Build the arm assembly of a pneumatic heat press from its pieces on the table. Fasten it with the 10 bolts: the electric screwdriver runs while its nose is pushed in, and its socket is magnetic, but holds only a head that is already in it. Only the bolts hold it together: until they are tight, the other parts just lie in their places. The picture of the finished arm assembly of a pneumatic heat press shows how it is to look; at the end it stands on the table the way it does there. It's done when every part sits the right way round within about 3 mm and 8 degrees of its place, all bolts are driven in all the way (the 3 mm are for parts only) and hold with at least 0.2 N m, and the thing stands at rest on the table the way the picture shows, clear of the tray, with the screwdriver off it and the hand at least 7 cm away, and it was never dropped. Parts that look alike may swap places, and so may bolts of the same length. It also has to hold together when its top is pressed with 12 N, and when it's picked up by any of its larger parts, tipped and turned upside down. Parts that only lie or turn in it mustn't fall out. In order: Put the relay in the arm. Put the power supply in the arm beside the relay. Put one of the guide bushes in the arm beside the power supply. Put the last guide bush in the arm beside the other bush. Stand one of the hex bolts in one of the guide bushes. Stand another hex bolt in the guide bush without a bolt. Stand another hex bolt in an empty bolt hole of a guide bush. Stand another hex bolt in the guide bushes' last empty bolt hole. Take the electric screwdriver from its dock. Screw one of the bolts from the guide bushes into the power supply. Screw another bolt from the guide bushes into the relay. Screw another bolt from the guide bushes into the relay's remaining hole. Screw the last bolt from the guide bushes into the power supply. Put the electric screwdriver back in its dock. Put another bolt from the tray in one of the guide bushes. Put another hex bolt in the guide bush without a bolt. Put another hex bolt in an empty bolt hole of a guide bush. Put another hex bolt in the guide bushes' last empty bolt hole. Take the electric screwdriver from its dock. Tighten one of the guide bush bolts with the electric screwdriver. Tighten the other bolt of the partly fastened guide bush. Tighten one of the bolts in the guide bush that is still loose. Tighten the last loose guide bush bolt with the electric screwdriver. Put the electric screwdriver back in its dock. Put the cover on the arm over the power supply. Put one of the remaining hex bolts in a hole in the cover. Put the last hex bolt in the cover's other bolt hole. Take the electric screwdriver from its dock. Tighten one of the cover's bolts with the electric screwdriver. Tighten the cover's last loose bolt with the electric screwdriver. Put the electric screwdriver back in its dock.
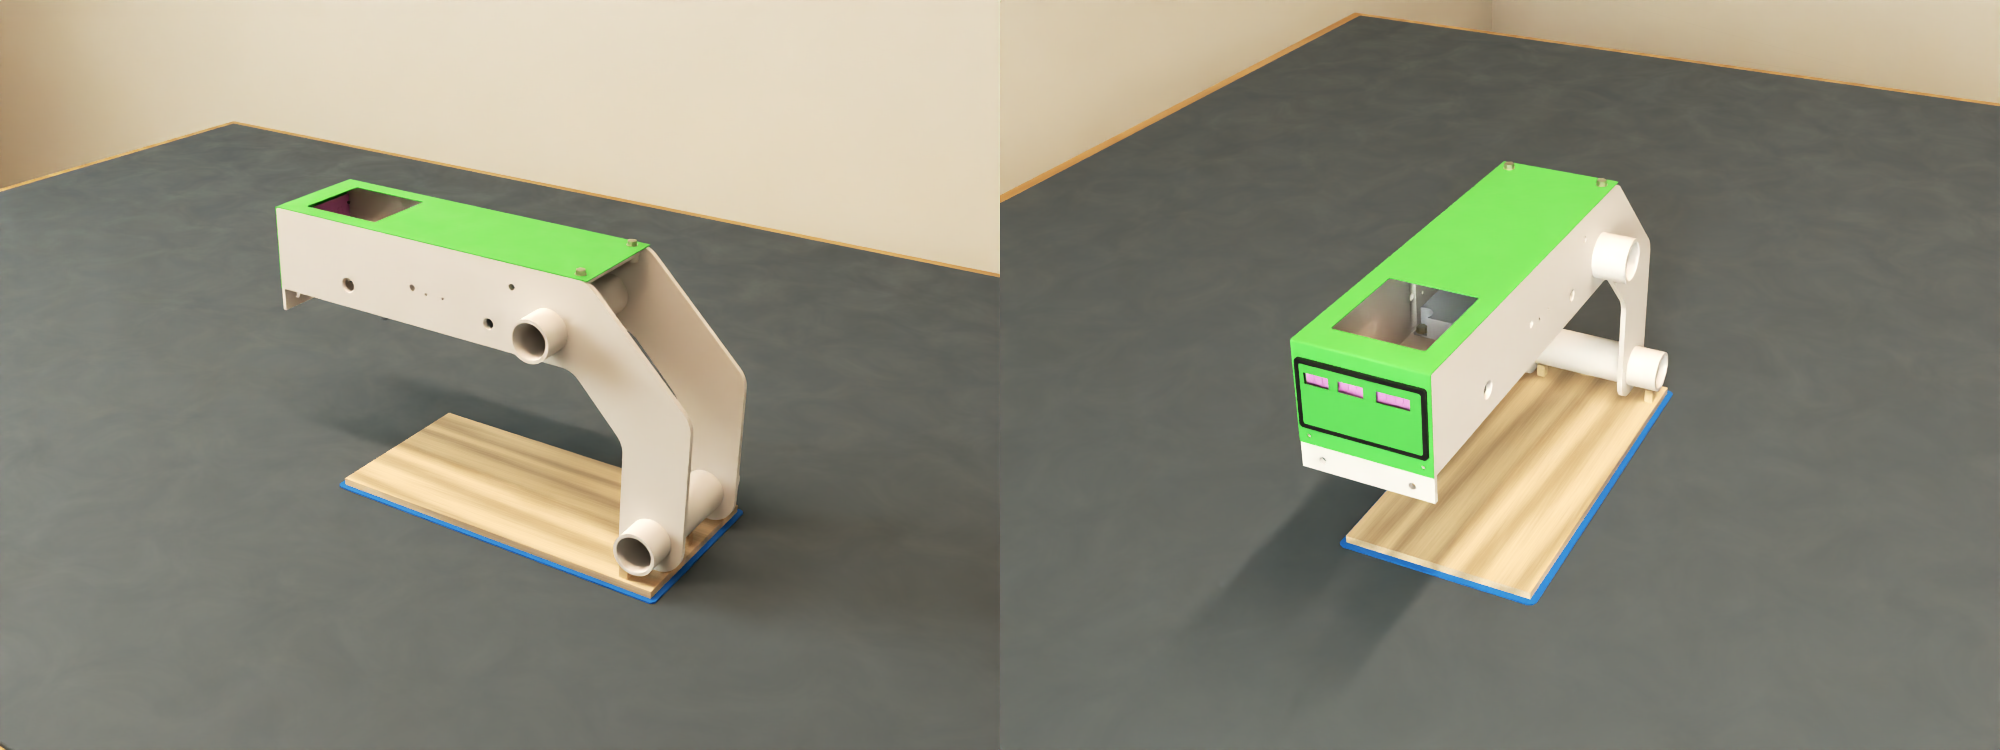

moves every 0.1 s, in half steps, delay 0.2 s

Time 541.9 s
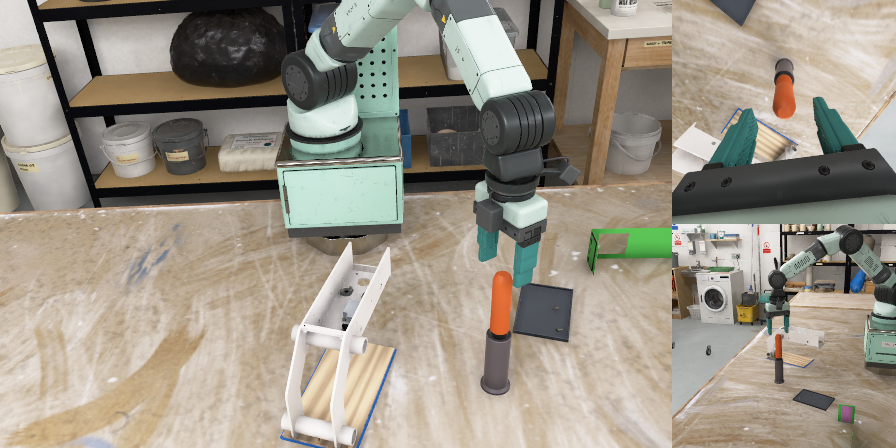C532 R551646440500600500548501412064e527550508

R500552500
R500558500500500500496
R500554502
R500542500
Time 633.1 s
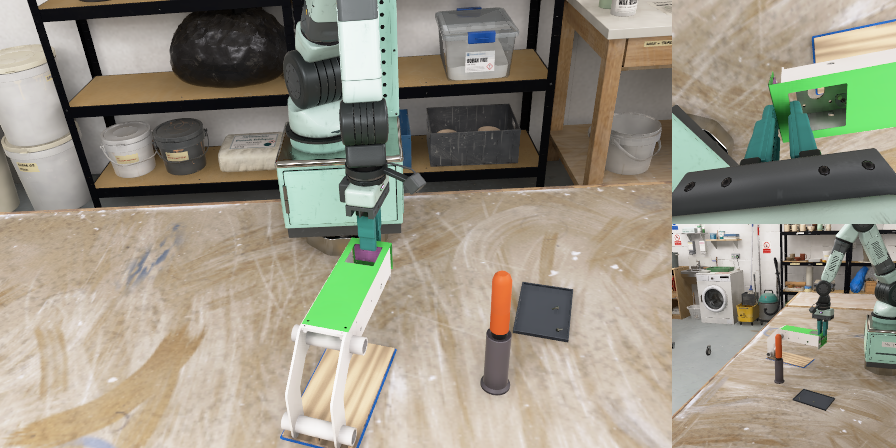C532 R503661485500600500466500406016e502530521

R497498494
R497500494
R498500496
R498500496
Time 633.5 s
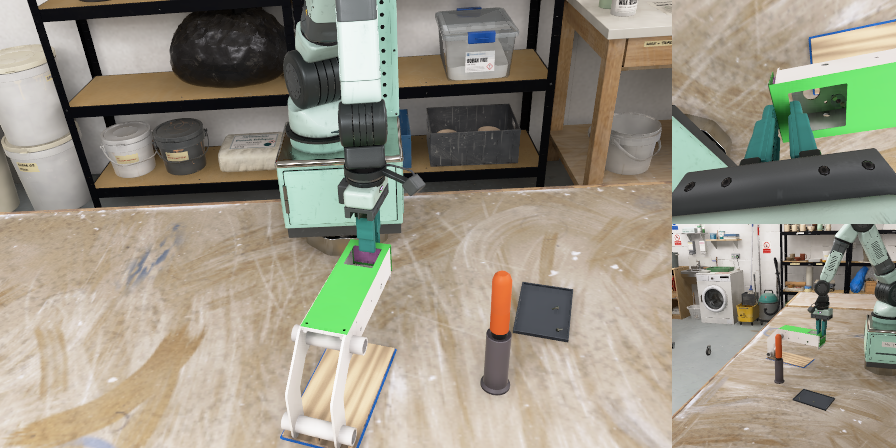C532 R503661483500600500466500406016e502530521

R498500496
R498500496
hold
R500500496
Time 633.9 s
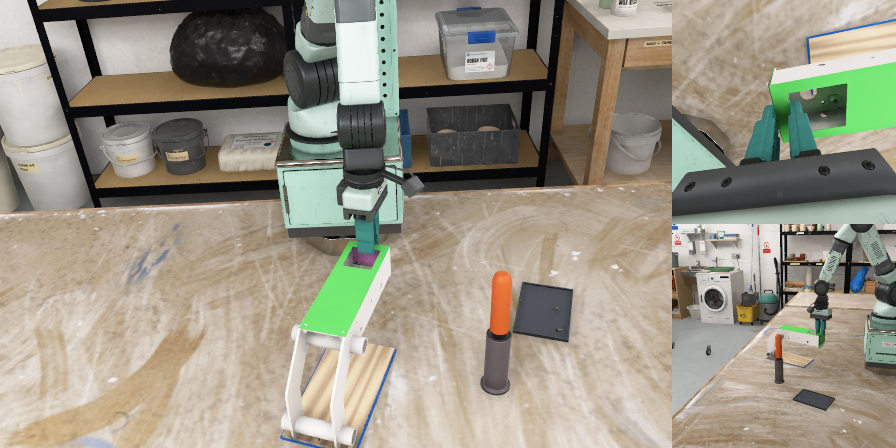C532 R502661482500600500466500406016e501530520

hold
R497498494
R500500500
hold
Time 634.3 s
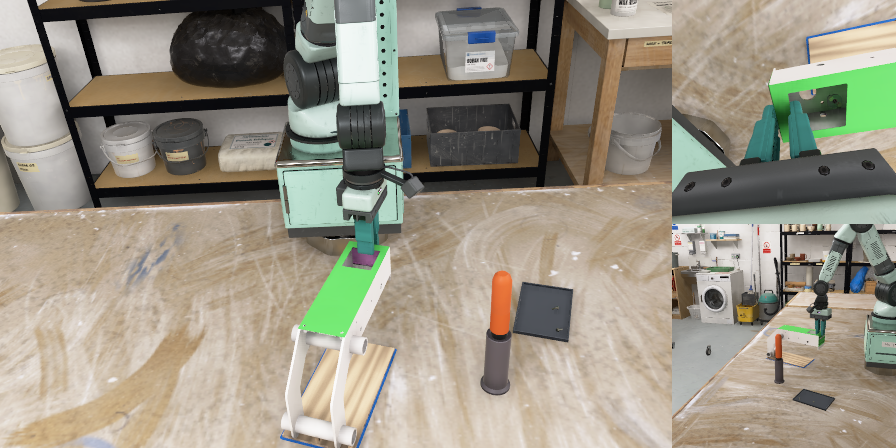C532 R502661482500600501466500406016e501530520

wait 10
R500500500500500500514
R500500500500500500509
hold
hold
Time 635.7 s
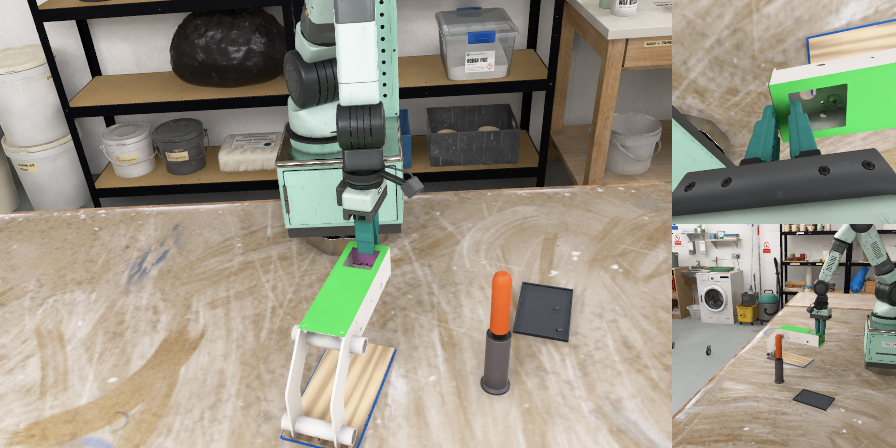C532 R502661482500600501466501406016e501530520

hold
hold
hold
R500490500
R500474500
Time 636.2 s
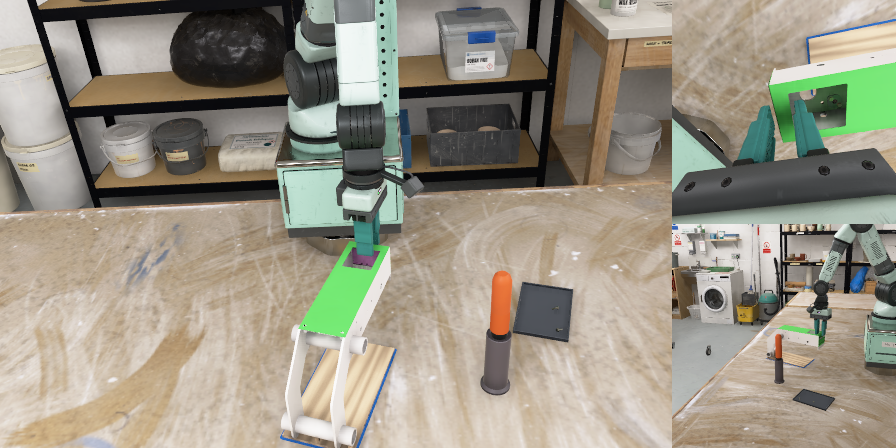C532 R502661482500600500466500406025e501530520

R500466500
R500466500
R500476500
hold
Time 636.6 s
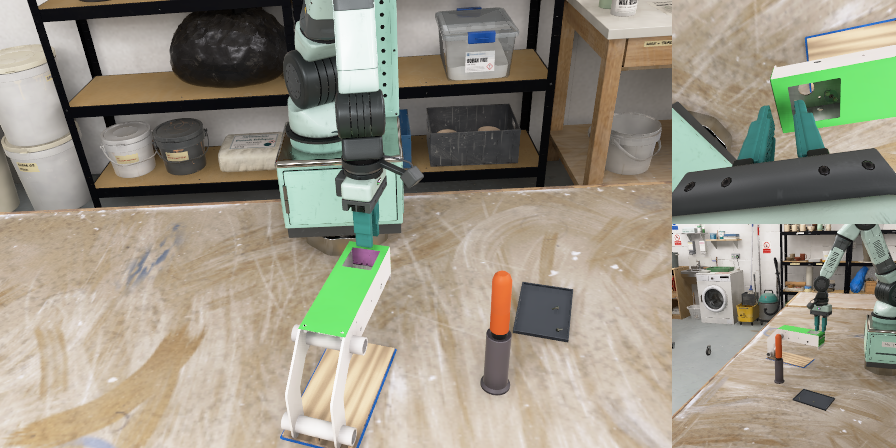C532 R502655482500600500466500406025e500527526

hold
hold
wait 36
R504498500
R522492500500494500500
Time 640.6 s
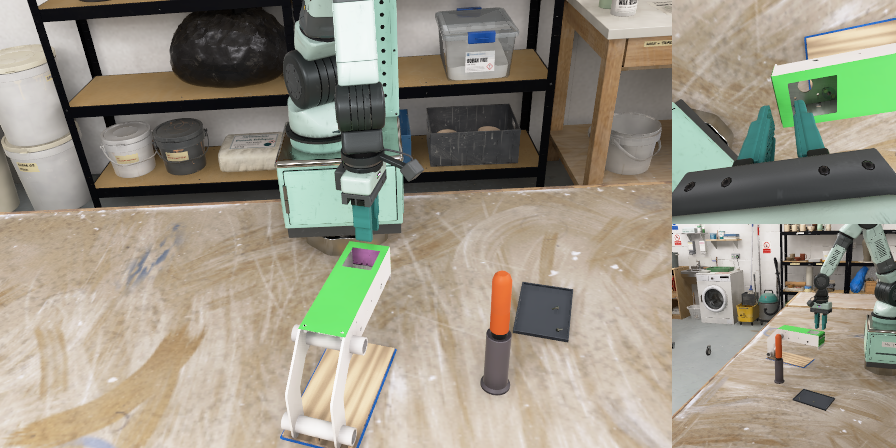C532 R502654482500600500466500406025e500527527

R544490500500490502500
R568506500500488502500
R584526501500488500500
R593538502500488500500
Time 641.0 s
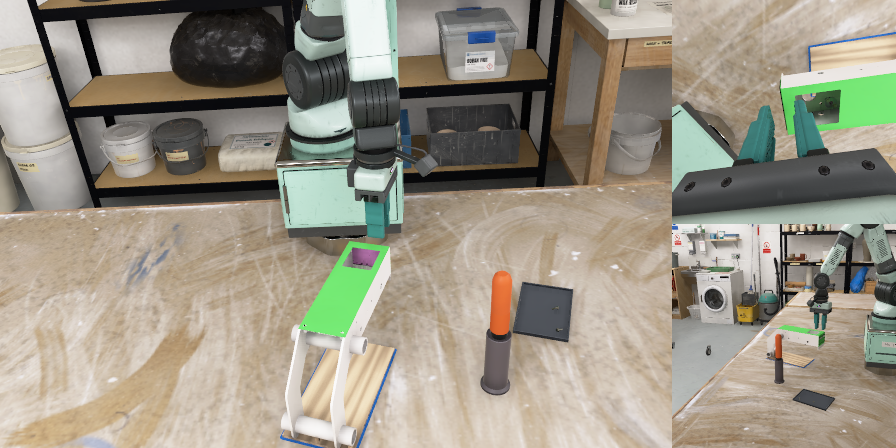C532 R511653482499600500472500404025e504527528

R595544504500488500500
R593548502500488500500
R595550502500488498500
R591550502500490498500
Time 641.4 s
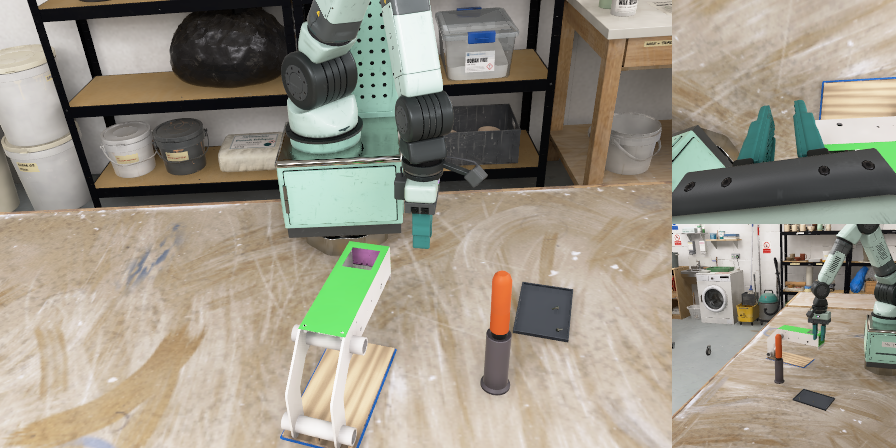C532 R531662483498600501481500402025e517534522

R591552502500490500500
R591552502500490500500
R593552504500490500500
R591550502498490500500
